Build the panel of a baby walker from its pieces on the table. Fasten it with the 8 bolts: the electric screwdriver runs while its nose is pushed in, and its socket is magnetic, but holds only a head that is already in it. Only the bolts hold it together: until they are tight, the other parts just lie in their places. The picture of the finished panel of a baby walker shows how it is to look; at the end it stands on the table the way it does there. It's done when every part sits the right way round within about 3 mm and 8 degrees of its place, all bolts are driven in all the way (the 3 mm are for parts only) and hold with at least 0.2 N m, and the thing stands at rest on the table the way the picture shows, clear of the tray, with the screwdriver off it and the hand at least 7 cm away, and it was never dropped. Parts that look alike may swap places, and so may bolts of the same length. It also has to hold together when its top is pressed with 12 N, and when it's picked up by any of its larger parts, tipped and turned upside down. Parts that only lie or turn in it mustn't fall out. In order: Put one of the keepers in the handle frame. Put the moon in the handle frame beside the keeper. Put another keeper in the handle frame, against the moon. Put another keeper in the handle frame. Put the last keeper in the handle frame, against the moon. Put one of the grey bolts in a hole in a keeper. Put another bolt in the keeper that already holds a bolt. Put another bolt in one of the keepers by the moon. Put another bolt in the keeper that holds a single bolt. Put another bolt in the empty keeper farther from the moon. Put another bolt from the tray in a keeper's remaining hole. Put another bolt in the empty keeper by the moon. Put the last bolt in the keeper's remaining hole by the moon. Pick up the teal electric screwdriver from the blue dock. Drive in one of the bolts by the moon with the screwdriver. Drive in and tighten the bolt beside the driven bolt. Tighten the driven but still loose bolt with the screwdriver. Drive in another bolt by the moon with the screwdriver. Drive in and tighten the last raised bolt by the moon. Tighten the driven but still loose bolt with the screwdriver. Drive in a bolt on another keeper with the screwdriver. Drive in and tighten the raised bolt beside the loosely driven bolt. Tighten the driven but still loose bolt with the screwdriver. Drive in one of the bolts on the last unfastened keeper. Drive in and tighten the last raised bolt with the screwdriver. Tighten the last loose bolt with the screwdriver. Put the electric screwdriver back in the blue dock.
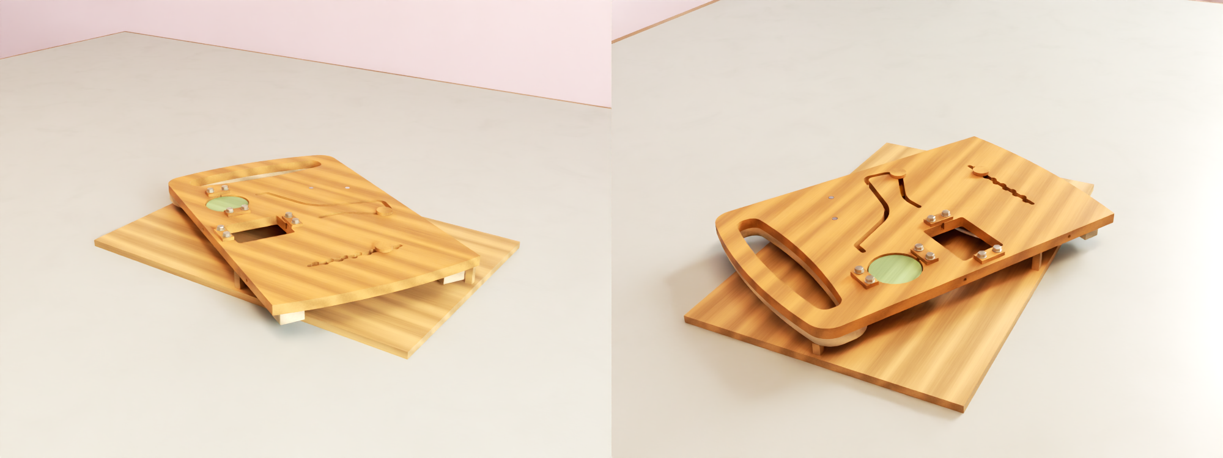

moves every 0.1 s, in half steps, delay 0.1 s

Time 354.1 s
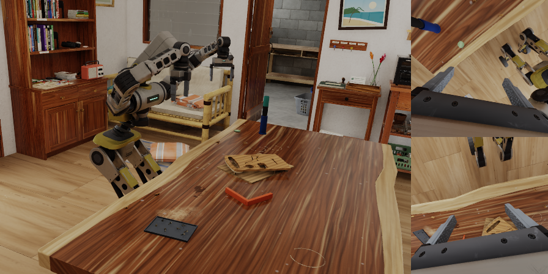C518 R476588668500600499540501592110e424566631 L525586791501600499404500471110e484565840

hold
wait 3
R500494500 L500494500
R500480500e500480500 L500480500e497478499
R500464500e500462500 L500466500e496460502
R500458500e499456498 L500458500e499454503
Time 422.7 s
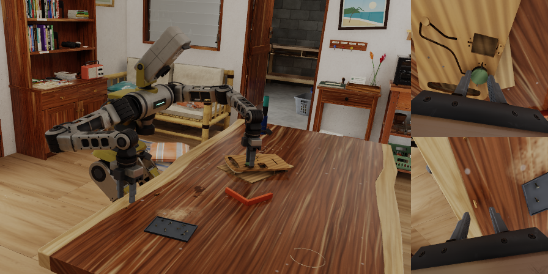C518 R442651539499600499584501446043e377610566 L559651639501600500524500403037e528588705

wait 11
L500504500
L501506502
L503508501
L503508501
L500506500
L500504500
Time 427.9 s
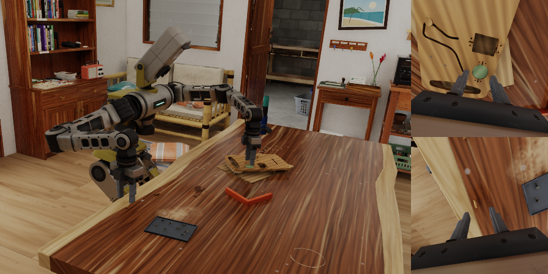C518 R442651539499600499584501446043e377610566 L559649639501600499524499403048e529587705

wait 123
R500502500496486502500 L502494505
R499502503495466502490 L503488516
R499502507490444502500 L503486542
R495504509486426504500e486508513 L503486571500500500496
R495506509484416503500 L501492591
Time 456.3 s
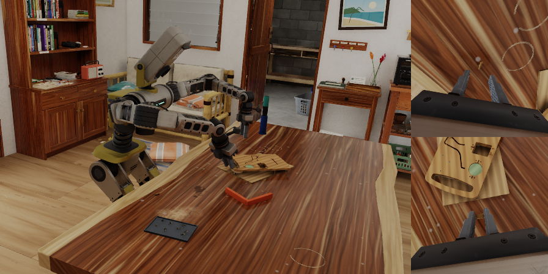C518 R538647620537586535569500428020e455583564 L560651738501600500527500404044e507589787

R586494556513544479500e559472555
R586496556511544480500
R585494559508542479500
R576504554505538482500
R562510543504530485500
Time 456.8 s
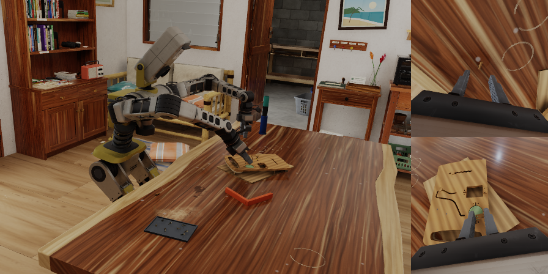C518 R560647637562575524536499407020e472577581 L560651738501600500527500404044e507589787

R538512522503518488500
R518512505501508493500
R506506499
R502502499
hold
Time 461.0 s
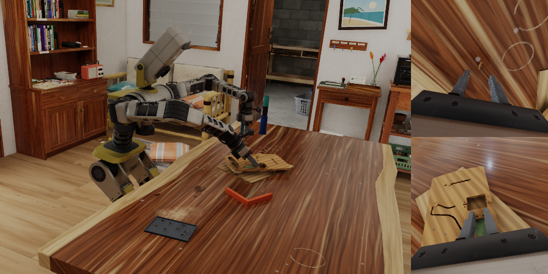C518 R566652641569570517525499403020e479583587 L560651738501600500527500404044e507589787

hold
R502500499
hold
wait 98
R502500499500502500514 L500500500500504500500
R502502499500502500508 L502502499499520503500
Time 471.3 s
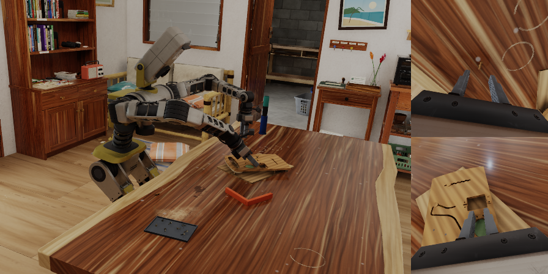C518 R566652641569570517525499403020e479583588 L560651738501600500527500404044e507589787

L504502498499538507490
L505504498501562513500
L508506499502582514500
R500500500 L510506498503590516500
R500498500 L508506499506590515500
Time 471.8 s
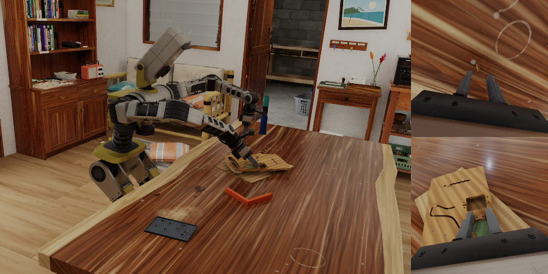C518 R567652641569570517524499403028e480583588 L561652738493600502483500401034e511589784

R497490497 L505506498508590514500e529490467
R488482492501498502500 L505508498510592513500
R467478480499496507500 L505508498513590510500
R445482463497492512500 L505510498514584507500
R428484451496490515500 L504508498511564504500
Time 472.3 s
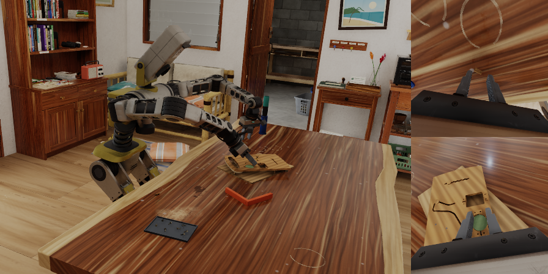C518 R562648638566573518526499404028e477580585 L563654737490597522411501454034e518587776

R418494442494490516516e440464452 L502508499506540504500
R415500441495490518500 L500504500503518501500e500494496
R416500443495490518500
R419500444493490518500
R420502443493488518500e434510450
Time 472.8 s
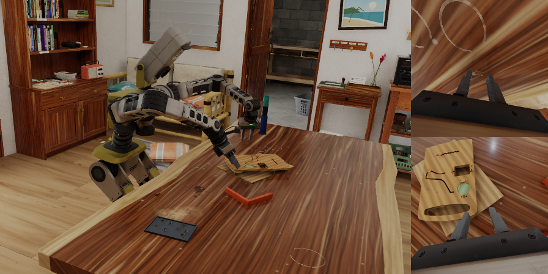C518 R542647624555582519534499406044e461572572 L563655737495596528402501479034e519587774

R420502441493488518500
R417500440493490518500
R416500443491490519500
R415502446491488519500e426524467
R416504443493488518500
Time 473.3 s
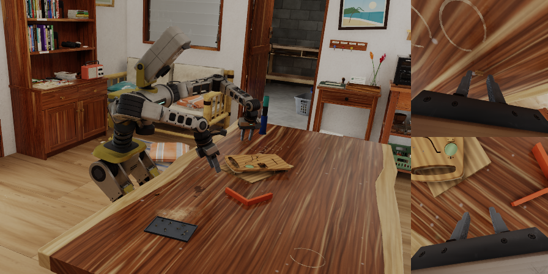C518 R518647607537591517544499410044e442574560 L563655737494596528402501479034e519586774

R414506439492490517500
R415502441490490517500 L500500500
R413498442490490517500e426534485
R413498442490490517500 Le500502500
R413500440488490518500e427532497
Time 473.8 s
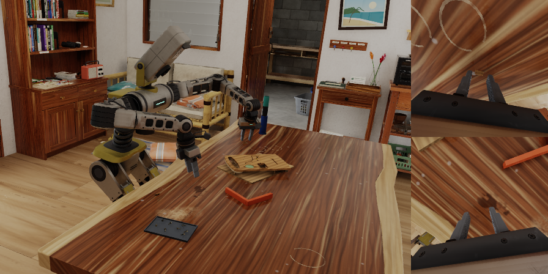C518 R498647593523596513552499415044e421582554 L563655737494596528402500479034e519586774

R415502441488490518500
R420500437488490516500
R419506435488490516500
R424506437489490516500
R434512448491492515500
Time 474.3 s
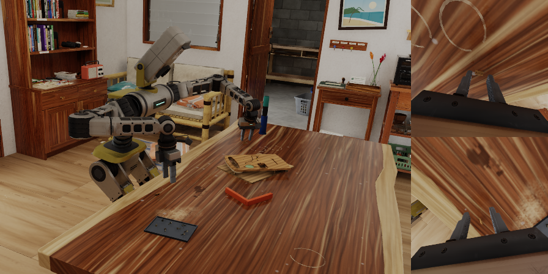C518 R473647575507600504560499420044e402592555 L563655737494596528402501479034e519586774

R449518459492494512500
R470518476494496507500
R487514490497498503500
R495508498
R499504498498500501500
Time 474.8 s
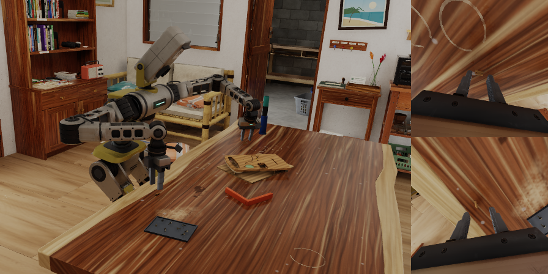C518 R464651568499600499564500423044e393598557 L563655737494596528402501479034e519586774

hold
R500500500
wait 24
L500500500500500500503
L500506500
L501512502500500500497
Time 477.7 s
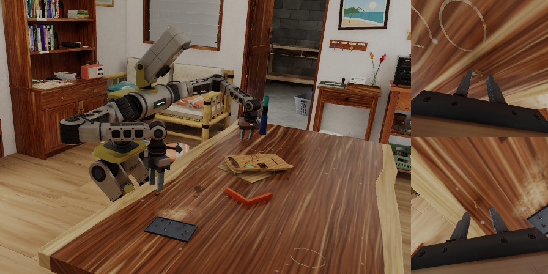C518 R464651568499600499564499423044e393598557 L563655737495596528402501479034e519586774

L501516502
L500516500
L500516500
L500514500
L500510500
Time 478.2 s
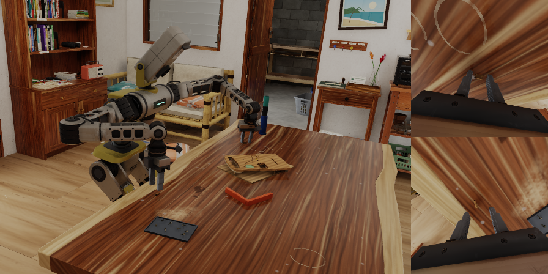C518 R464651568499600499564499423044e393598557 L563659737494596528402501479032e519588773

L500506500
hold
hold
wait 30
L500500500500500500468
hold
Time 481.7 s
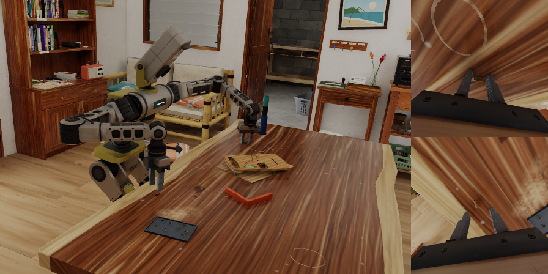C518 R464651568499600499564499423044e393598557 L563661737494596528402501479032e520588773

hold
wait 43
L500496500
L499486498
L499466494497500499500
L501442482493500499500
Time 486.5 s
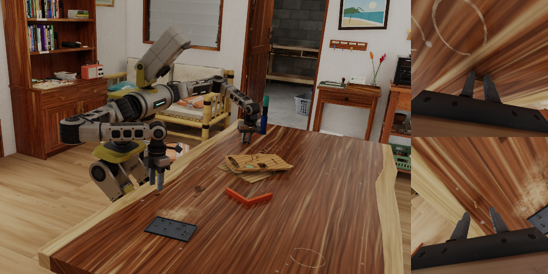C518 R464651568499600499564499423044e393598557 L563660737494596528402501479020e519588773

L504434465486500498500
L510450439476500495500
L511472416469500494500
L510490404464498494500
L509498400464498492500
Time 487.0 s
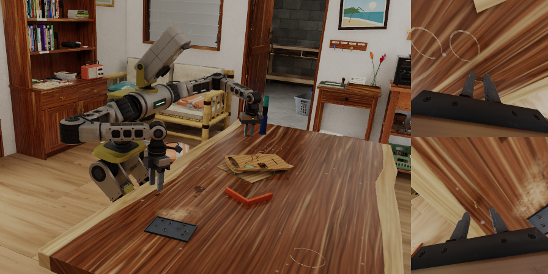C518 R464651568499600499564499423044e393598557 L565647724498599511402501479020e519585773

L508500398464500492500
L509500396464500492500e513504481
L511502397464498492500
L513502396464498492500
L511502397464500492500
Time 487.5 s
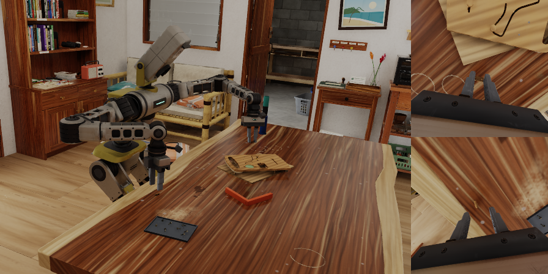C518 R464651568499600499564499423044e393597557 L567646700505598482403500478020e523586767

L511498395463500490500
L509500396463498490500
L510504397464498492500e515518469
L509504400464500492500
L507506407466500491500
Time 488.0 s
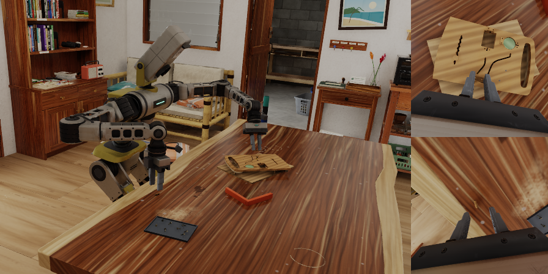C518 R464651568499600499564499423044e393597557 L570646669513584448403500477020e528591759

L507510421470498491500
L507512440477498493500
L505514467488500497500
L503512488495500498500
L503506497
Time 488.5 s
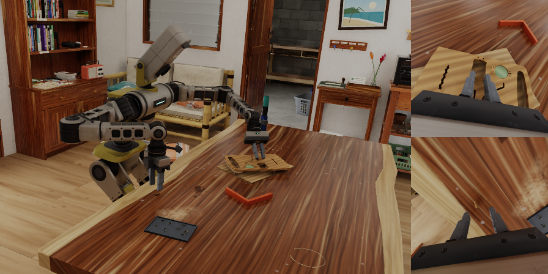C518 R464651568499600499564499423044e393597557 L572649650517569430403500476020e530598752

hold
hold
hold
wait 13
L500504500
L500508500
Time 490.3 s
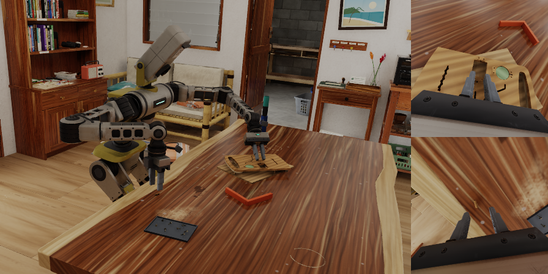C518 R464651568499600499564499423044e393597557 L572649650518569429403501476020e530599752

L500510500
L500508500
L500506500
L500506500
hold
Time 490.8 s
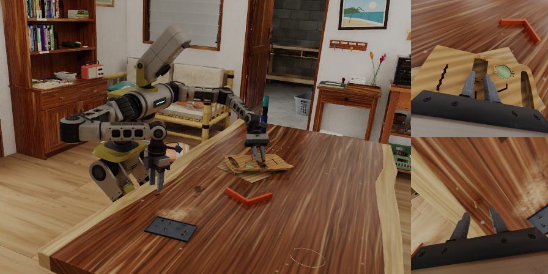C518 R464651568499600499564499423044e393597557 L572651650518569429403501476020e530600752

L503502501
hold
hold
L502498499
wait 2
L502500499
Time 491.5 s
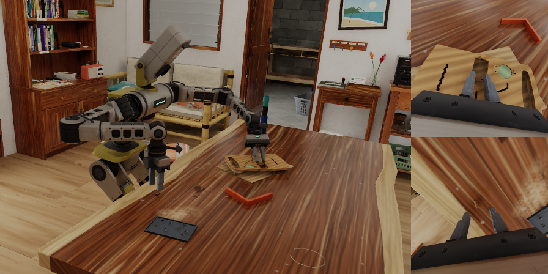C518 R464651568499600499564499423044e393597557 L573652650518569430403500476020e530600751

hold
L501500502
hold
L500500504
hold
L499502503
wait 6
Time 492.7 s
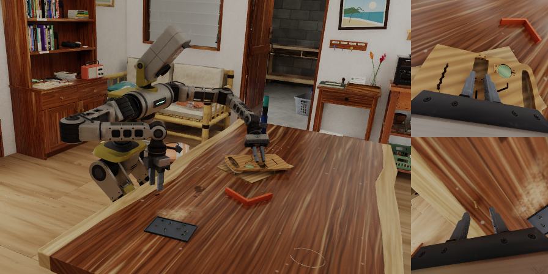C518 R464651568499600499564499423044e393597557 L572652650518568429403501476020e530600752

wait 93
R500500500500494500500 L501500502500500500514
R499502503497478503500 L501500502500500500508
R498502505493458505490
R500504509490436507500
R500506509486420508500
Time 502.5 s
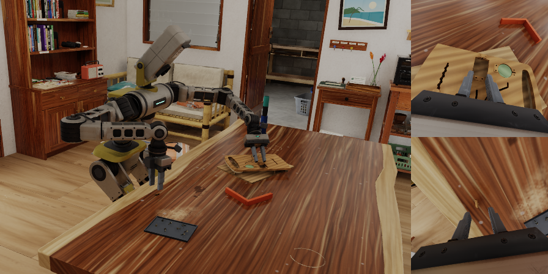C518 R464652568498600496576499435034e394596556 L572652651518568429403500476028e530600752

R500506509485414506500
R500506509485414505500 L498496501
R500506509484414503500 L497486503503500501500
R500506509484414498500 L498474514505500502500
R500506509485416496500 L490464537510498502500
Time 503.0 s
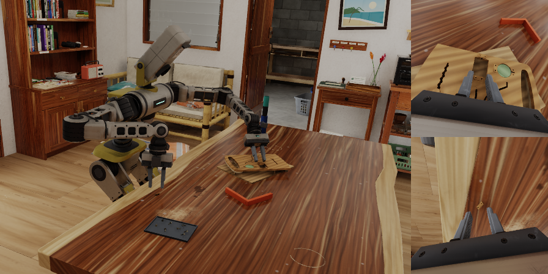C518 R464653571501598481600500507034e396595556 L572651651518569430403500476028e530599753

R499506507487424495500 L480460563517498504500
R500508504489446496500 L469466584525498507500
R501508502494468496500 L463474595527498508500
R501504502497486499500 L462480598527498508500
R500500500500496500500 L462482598527498508500
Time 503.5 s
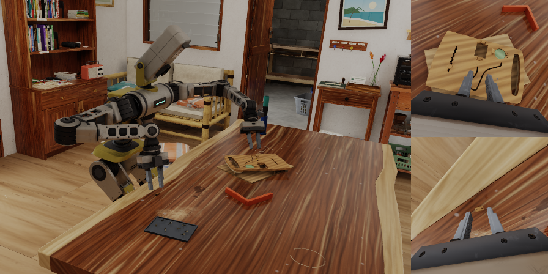C518 R464655572518595475579501561034e387599559 L566642668516580443403501474028e525591764

L462484598528498509500
L460486598528498509500
L459486596527498508500e465484544
L459484595527498508500
L461484596528498509500
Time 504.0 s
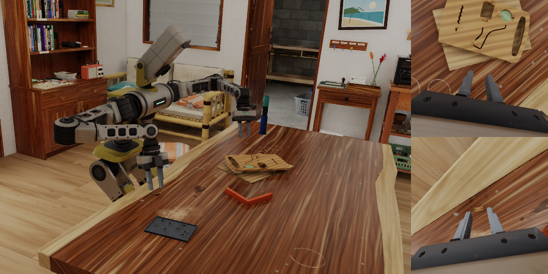C518 R464655572518595476578501562034e387599560 L556637695511593465404501472028e516587778

L465486599528498509500
L465484599528498509500
L466482596526498510500
L468486586524498509500
L473490573520498506500
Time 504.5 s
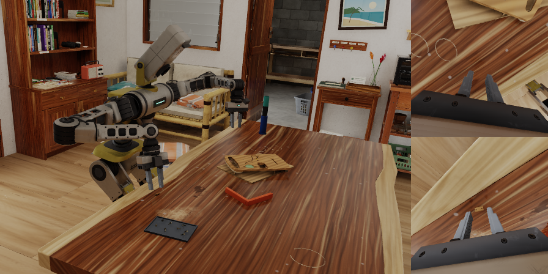C518 R464655572518595476578501562034e387599560 L546633720504599488405501470028e506587788

L482492547515498504500
L489496525508500503500
L496500511
hold
L500500500
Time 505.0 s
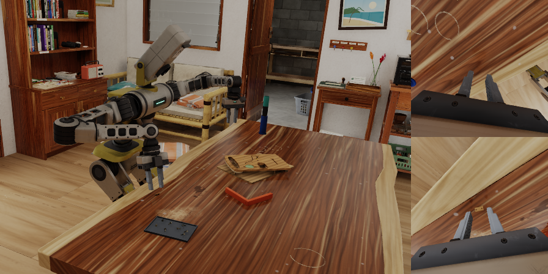C518 R464655572518595476578501562034e387599560 L541631732501600499405501469028e501589791

hold
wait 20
R498504501500500500503
R498512501
R496518502500500500495
R498516501e498508501
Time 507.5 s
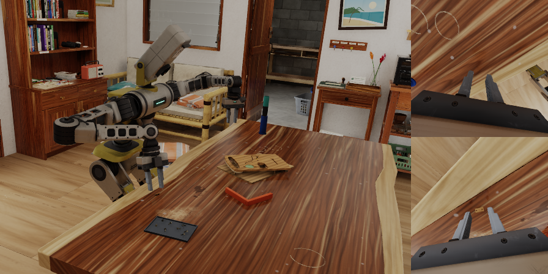C518 R464656572518595476578501562037e386599560 L541631732501600499405501469028e502589791

R498514501 Le500496500
R500514500e500504500
R500512500
R500510500
R500504500 L500498500
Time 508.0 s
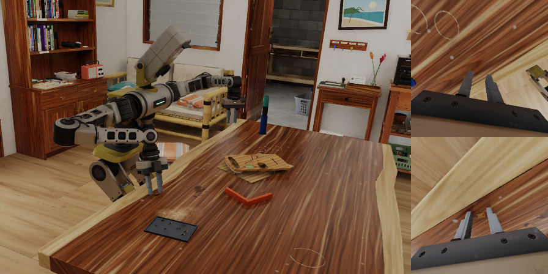C518 R463660572518595476578501562032e386600560 L541631732501600499405500469028e502589791

hold
R500502500
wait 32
R500502500500500500468
hold
hold
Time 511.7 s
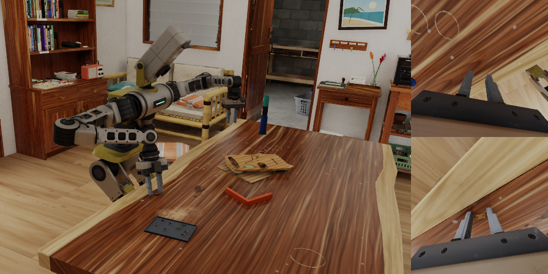C518 R463661572519595476578501562020e386600560 L541631732501600499405501469028e502589791

hold
hold
hold
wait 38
R500492500
R500480500
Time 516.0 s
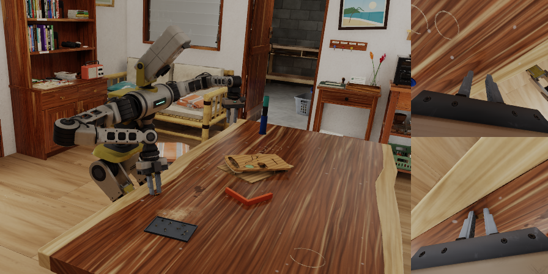C518 R463661572519595476578501562019e386600560 L541631732501600499405501469028e502589791

R509456505503506503500
R519436513507516506500
R541440528513530510500
R562458547520542511500
R578478558525550511500
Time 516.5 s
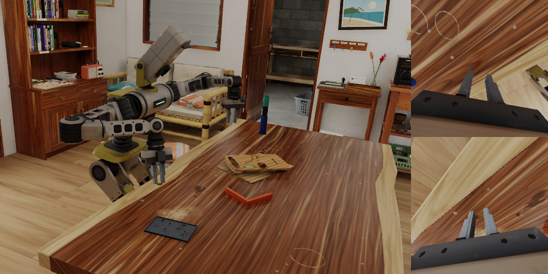C518 R468649575512597479585501552019e396595556 L541631732501600499405501469028e502589791

R582494558528552509500e621446493
R583502560529552507500
R586504561529552502500
R586506563530552498500
R587506560529552496500
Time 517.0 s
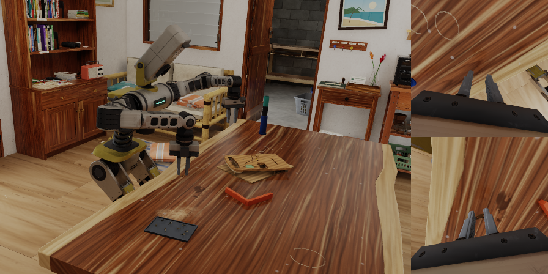C518 R489647592499600502600501507019e428583554 L541631732501600499405501469028e502589791

R587504560530554493500e559500515
R587502560529554492500
R585500559527552488500
R583500560526552484500
R583500560525554482500
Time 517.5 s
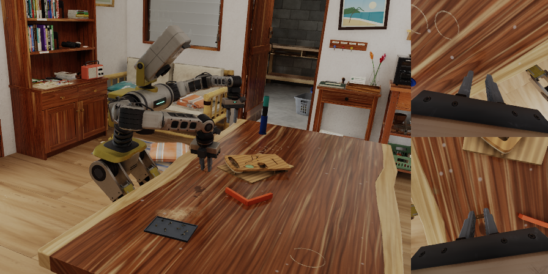C518 R510647607509597524593501464019e444583559 L541631732501600499405501469028e502589791

R585500559522554481500
R587502558521552478500e543496523
R588504557517552475500 Le500494500
R588500555517552473500e555496535
R588494555514552472500
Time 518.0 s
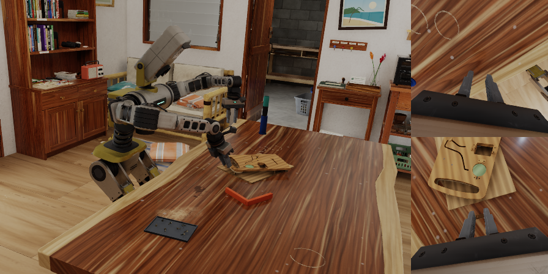C518 R535648625542585532561499421019e457583565 L541631732501600499405501469028e502589791

R579500550511548475500
R565502544509540476500
R543508527505526482500
R522510510502514490500
R507508501
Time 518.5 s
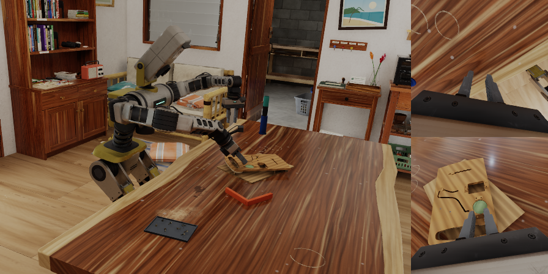C518 R554648639568571519527500404019e471589576 L541631732501600499405501469028e502589791

hold
R499500498499500498500
hold
hold
hold
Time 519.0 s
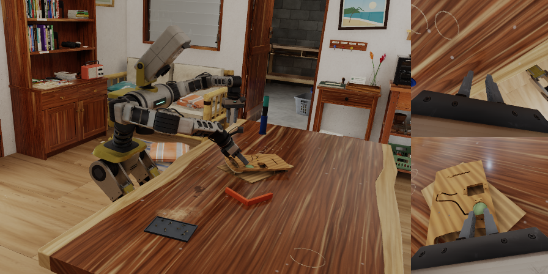C518 R555649639570570517524499403019e472591576 L541631732501600499405501469028e502589791

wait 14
R500502500
R498506501
R498508501
R498508501
R499506498
R500504500
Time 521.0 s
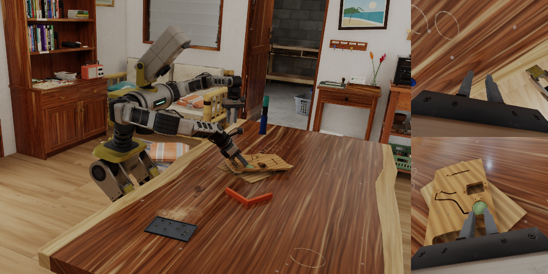C518 R554650639570570517524499403019e472592576 L541631732501600499405501469028e502589791

R502502499
R502502499
hold
R499502498
hold
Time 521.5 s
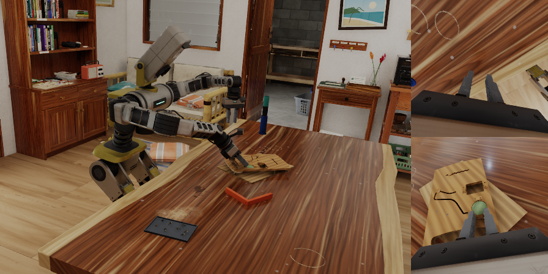C518 R555651638570569517525499403019e472592576 L541631732501600499405501469028e502589791

R500502496
hold
R501500497
R499500498
R499502498
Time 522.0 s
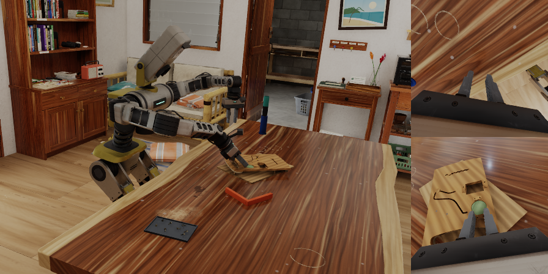C518 R554651638570570517525499403019e471592576 L541631732501600499405501469028e502589791

R497502499
R497502499
R497502499
R497502499
hold
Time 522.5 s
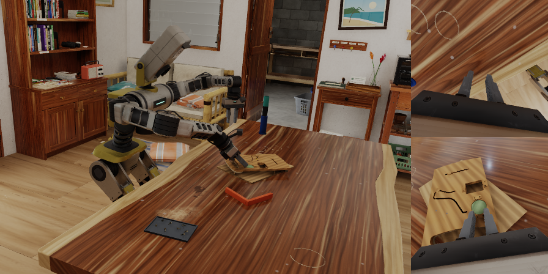C518 R554651638570569517525499403019e471593575 L541631732501600499405501469028e502589791

hold
hold
hold
hold
hold
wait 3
